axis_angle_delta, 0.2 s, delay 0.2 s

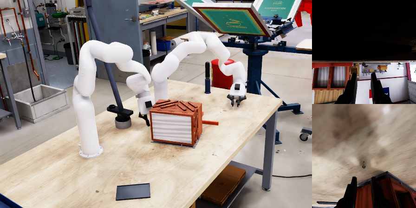R 185 42 54, 41 -24 -88, 52 85 1, 26. L 495 558 42, 25 -85 -47, 96 28 0, 25. Camera 1299 -1315 907, -57 73 -39, 80 59 -7

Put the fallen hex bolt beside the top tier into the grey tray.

right position: -0.1 0.0 -0.8; rotation: -0.54 0.84 0.05 0.2; gripper: 1.1
left position: 0.0 0.0 0.0
